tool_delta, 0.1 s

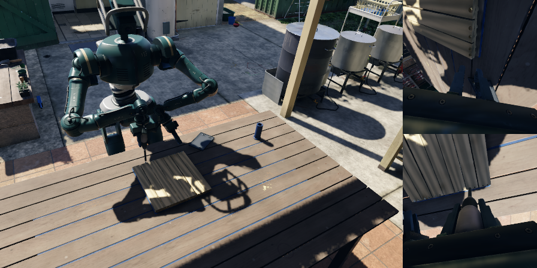R -228 940 1121, 1 100 -1, -87 0 -49, 34. L -60 1036 1261, 56 74 -37, -21 56 80, 20. Base. Camera 1104, 4 61 79, 100 -6 0

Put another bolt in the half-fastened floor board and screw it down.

R500500499500500500490 L464513521499491541500 B500500500
